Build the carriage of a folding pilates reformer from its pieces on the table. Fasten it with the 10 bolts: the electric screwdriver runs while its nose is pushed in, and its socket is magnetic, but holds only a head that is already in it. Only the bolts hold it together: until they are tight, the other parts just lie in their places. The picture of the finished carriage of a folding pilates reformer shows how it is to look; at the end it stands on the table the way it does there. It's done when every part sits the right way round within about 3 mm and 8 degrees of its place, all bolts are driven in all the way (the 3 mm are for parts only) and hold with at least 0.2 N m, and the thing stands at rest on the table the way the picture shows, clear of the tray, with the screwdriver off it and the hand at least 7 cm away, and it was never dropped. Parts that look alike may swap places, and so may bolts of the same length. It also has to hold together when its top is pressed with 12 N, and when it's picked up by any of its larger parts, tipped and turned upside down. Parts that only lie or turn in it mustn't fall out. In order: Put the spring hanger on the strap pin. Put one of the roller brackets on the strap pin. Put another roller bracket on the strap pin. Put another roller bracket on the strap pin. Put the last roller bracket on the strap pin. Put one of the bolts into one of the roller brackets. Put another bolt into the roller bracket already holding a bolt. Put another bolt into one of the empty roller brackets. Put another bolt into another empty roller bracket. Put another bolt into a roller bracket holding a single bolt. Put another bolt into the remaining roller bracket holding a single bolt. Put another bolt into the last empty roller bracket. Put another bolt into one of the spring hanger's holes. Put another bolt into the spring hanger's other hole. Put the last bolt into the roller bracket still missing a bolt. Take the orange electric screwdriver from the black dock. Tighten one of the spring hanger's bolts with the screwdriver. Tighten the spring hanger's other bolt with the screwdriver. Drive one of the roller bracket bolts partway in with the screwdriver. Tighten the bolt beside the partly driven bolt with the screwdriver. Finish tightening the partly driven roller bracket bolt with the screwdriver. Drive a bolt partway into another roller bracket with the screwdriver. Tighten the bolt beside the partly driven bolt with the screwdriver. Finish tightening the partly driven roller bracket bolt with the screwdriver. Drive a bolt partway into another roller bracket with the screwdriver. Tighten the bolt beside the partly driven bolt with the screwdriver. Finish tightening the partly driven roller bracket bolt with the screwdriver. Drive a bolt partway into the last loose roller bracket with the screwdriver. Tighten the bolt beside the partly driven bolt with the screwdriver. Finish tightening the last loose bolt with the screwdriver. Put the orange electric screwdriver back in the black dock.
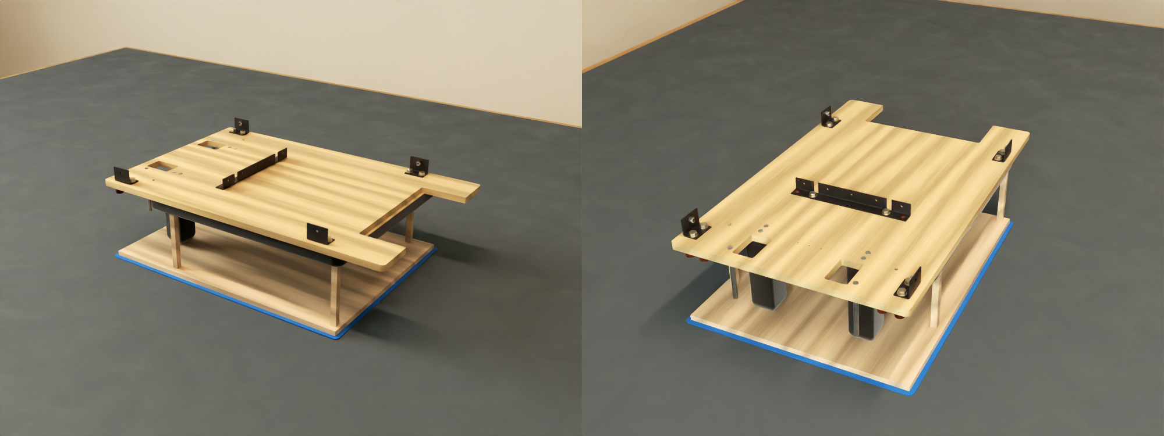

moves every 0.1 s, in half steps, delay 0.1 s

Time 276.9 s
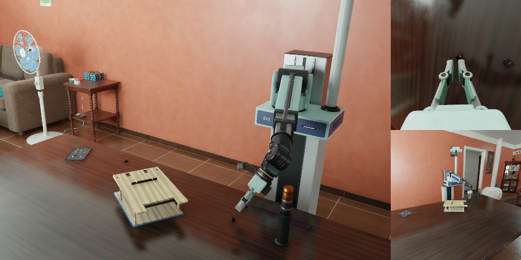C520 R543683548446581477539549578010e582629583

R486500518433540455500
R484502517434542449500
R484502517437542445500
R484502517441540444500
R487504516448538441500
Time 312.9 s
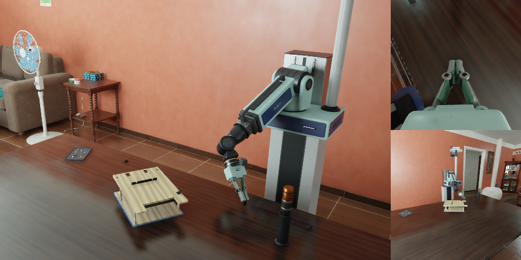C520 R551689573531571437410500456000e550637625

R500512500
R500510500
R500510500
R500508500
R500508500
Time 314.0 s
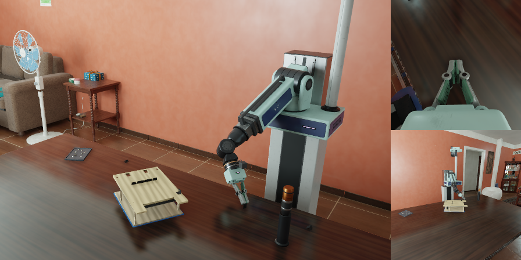C520 R551692573531571437410501456000e550640624

hold
hold
hold
R500500500500500500514
R500500500500500500504
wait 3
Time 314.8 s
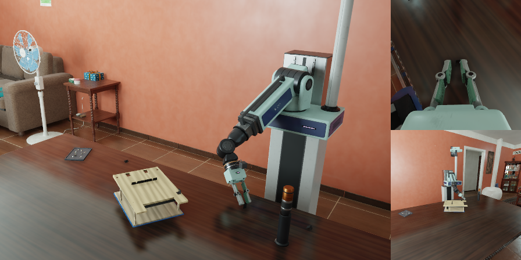C520 R551692573531571437410501456017e550640624

R499498504
R497494507
R493486513
R491480517
R490478520
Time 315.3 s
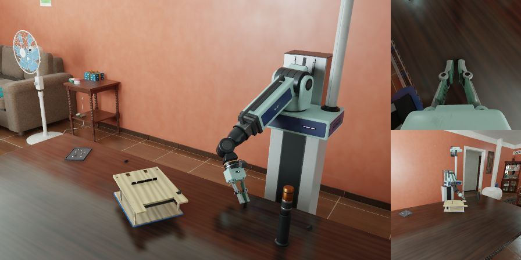C520 R550690574531571437410501456010e549638626

R492478519
R493480517
R494486511
R497492507
hold
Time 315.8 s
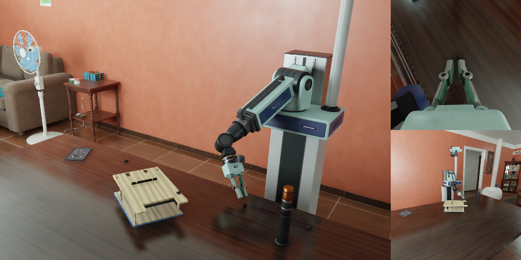C520 R549687578531571437410501456010e549635628

hold
hold
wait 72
R500498500499494504500
R500494500498486510500
R498490498496472520500
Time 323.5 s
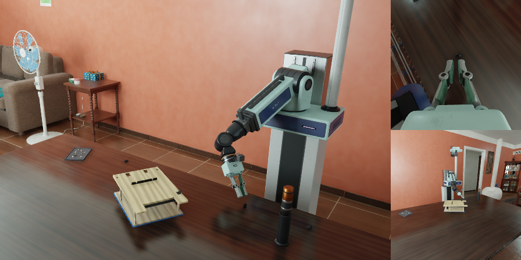C520 R549686578531571437411500455010e549635629

R499488496492458529500
R497486493491442539500
R498488491487432544500
R498490491487428544500
R496492491486428542500
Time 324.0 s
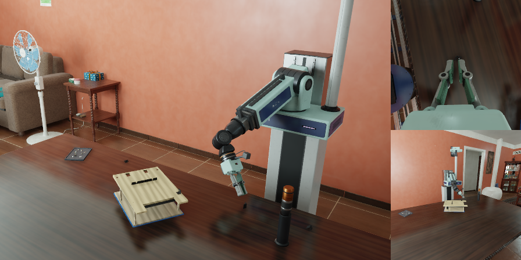C520 R548684577535576445438475425010e546631624

R498494491484426542500
R496494491484422542500
R498496491482418541500
R498498491482418539500
R498498489481416537500
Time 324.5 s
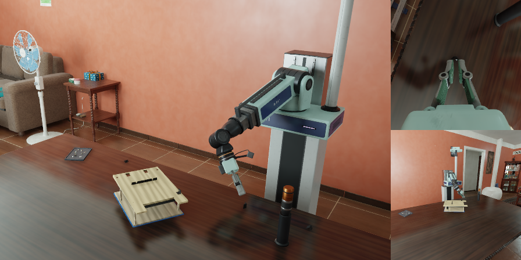C520 R548683575539581456494455411010e542628616

R498498489479416535500
R498498489478416530500
R496498489478416528500
R496500489478414528500
R496500489477414526500
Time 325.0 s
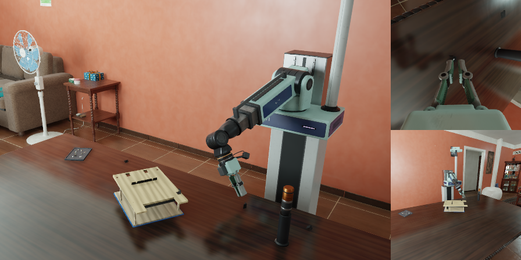C520 R548682573543584468553448433010e539627608

R498500491477418522500
R496500491478420520500
R496502491476418518500
R496502491475416516500
R496502489473414513500
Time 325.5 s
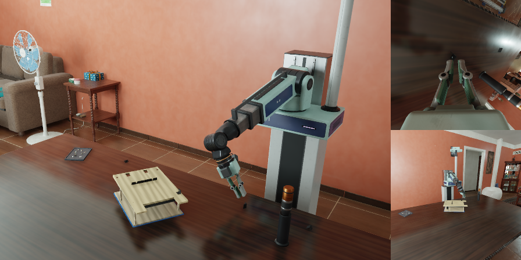C520 R547683572546586480585451483010e536626600

R498502489473412511500
R498502489474412509500
R498502489472412507500
R498504491473412505500
R496504491471412503500
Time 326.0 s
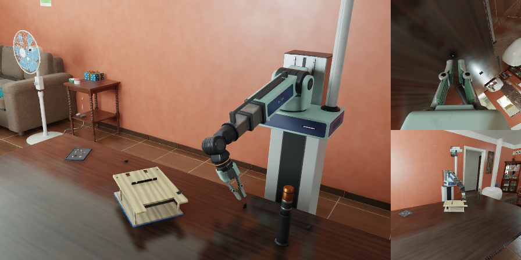C520 R546683570549587493580458544010e534627591

R496504489471412501500
R496504489470412498500
R496504489471412494500
R498504489469412492500
R498504489471414490500
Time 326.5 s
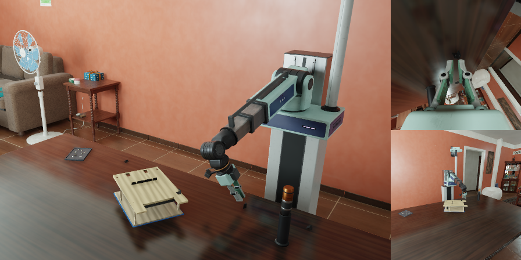C520 R545684568551586505543470585010e532628584

R498504491472418489500
R498506491470418486500
R498506491470420484500
R498506491472424485500
R497506493476432485500
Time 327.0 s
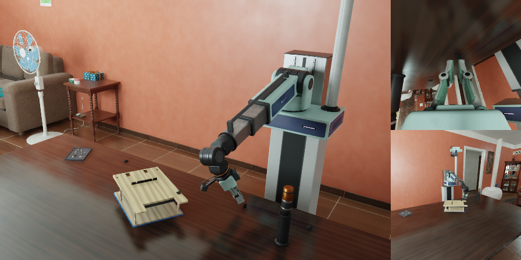C520 R545685566552583519481490598010e530631574

R499504496482448488500
R500502498488464490500
hold
R500502500496492497500
hold
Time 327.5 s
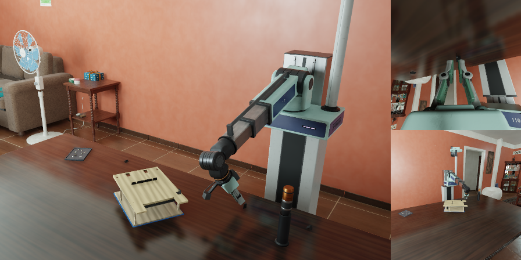C520 R544686565552582525457500590010e530632570

R500500500
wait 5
R502502500
R504506503
R507512503500498498500
R511520506
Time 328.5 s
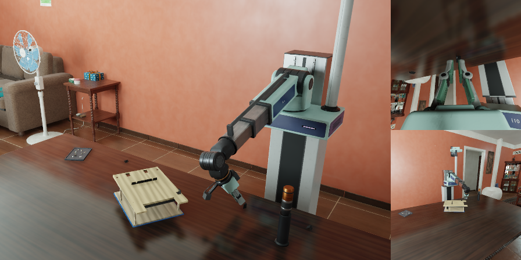C520 R545686566552582524457501590010e531632571

R515524507
R517526509
R517524509
R511518506
R507512503
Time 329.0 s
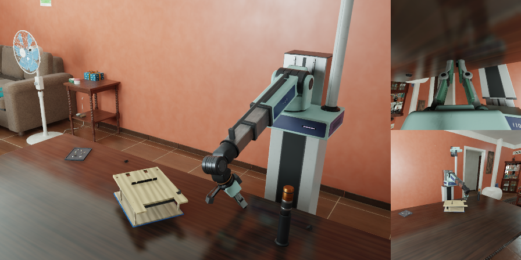C520 R548691567553581525456501590010e533637572

hold
R502502500500500500490
hold
hold
hold
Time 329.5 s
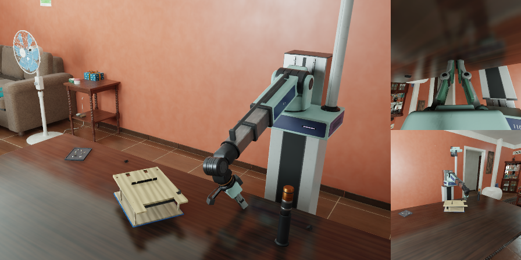C520 R548692568553581525456501590000e533637572

hold
hold
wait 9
R500498500
R500494502
R495488503504508501500
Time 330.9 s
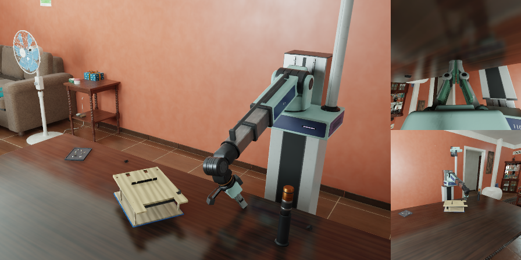C520 R548692567553581525456501590000e533637572

R491480506507518503500
R482474511513536509500
R468468516518552512500
R457468520522568512500
R448468525526578513500
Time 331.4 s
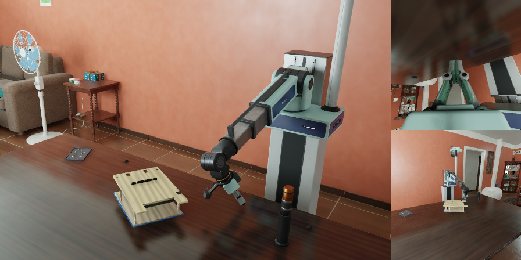C520 R545687569553582520476492597000e529632577

R443472530528584511500
R443474532531586510500
R441476534531586508500
R439476533530586504500
R436478537530588502500
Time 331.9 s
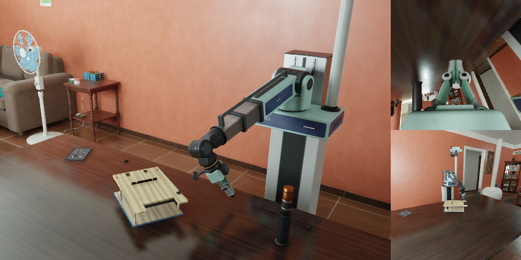C520 R534682575554584505533473590000e519627590

R436478539531588500500
R433480540531588496500
R433480540532588494500
R429480540530590490500
R428480537531590488500
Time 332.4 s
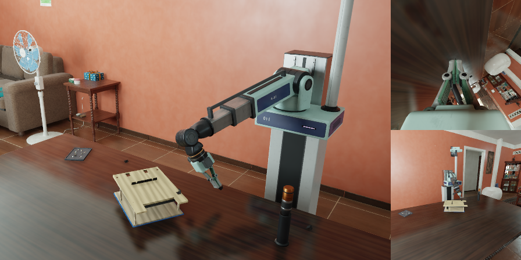C520 R522678582554584491574459553000e510624601

R428480537529590485500
R432480536530588481500
R434484538528586479500
R434486538529584477500
R431488540528584473500
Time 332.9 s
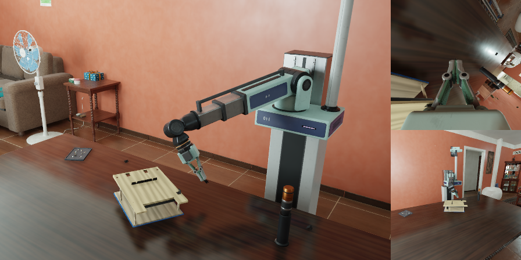C520 R508673589552582475583445492000e499622615

R429488540528584471500
R429488540527584466500
R429488540527584464500
R430486538527584462500
R429486540526582460500
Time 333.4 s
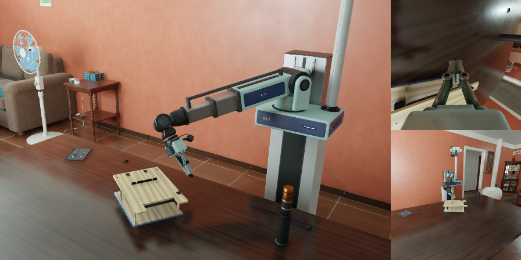C520 R493671597549577460545438436000e485622631

R430486538524580458500
R432490538523580455500
R432492536523578452500
R434492536522576449500
R436492535520574447500
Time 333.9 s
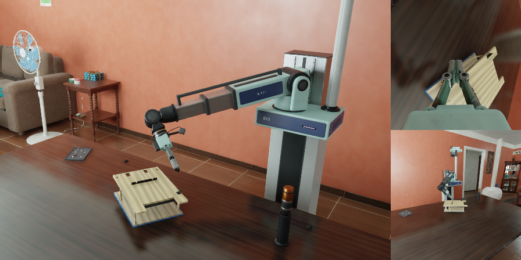C520 R478668604545571446484447417000e475623643

R438494535520574447500
R441496534519572445500
R443498534517570442500
R448500529515564444500
R454504526514558448500
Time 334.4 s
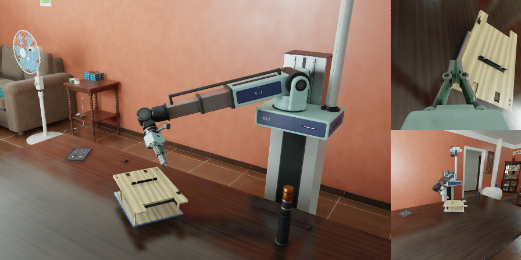C520 R466667611540563434430475433000e466627655

R468508518510546457500
R479508512508534469500
R489506506504520480500
hold
R498502502501504494500
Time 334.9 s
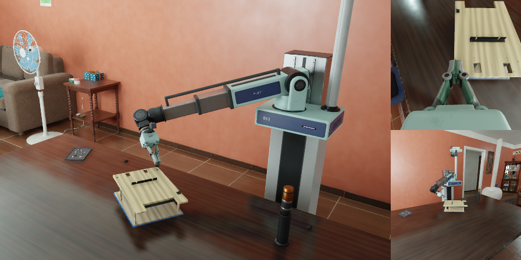C520 R460668613537558428412498453000e464630659

R500500502
hold
hold
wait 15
R500502500
R500504500
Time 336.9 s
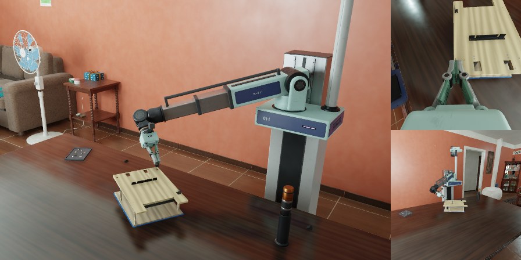C520 R460668614537558427411500455000e463630660

R500508500
R500510500502500500500
R500512500
R502512500
R502510500
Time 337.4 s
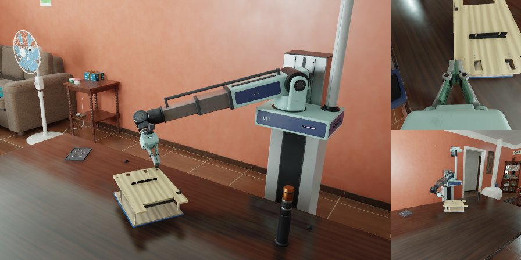C520 R460670614537558428411500455000e463632659

R500508500
R500508500
hold
R500506500
R500506500
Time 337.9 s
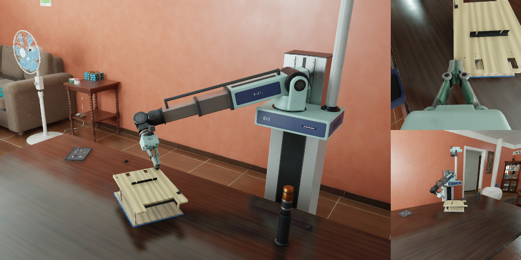C520 R460672614537558428411500455000e463633659

R500506500
R500506502
R500500500
hold
hold
hold
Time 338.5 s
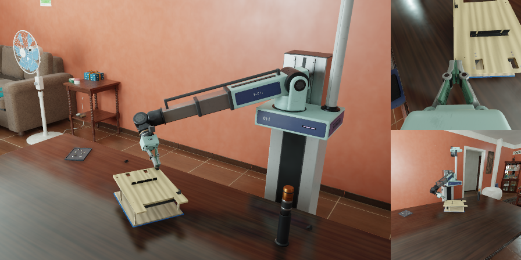C520 R460672614537558428411500455000e463633659

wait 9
R498500502498500498500
hold
hold
hold
hold
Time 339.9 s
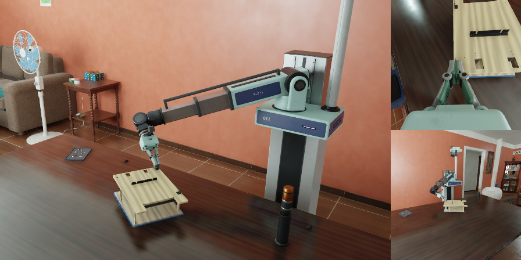C520 R460672614538557427411501455000e463633660

hold
hold
R500500500500500500514
R500500500500500500504
hold
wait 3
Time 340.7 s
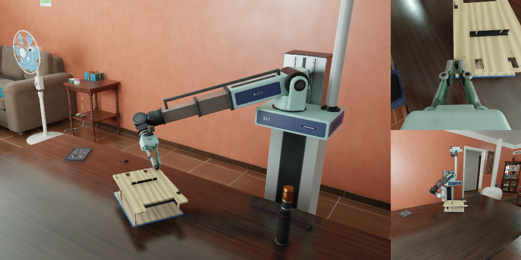C520 R460672614538557427411501455010e463633660

R500498502
R497494507
R493490513
R490484520
R487482526
R487482524
R490486519
